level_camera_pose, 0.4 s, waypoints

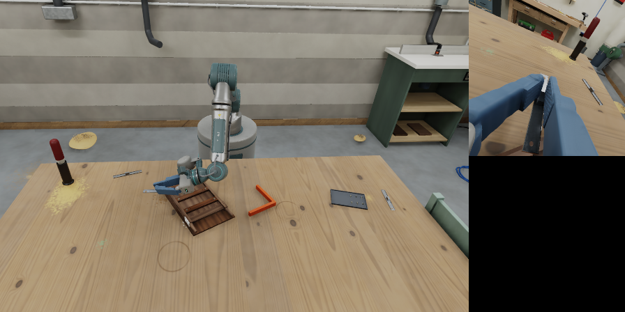R -276 792 927, -95 30 -4, -8 -10 99, 7. Base. Camera 1654, 2 56 82, 100 -3 0
R431698482405530496492490599007 B500500500

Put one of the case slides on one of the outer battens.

R461701479412530463458490590008
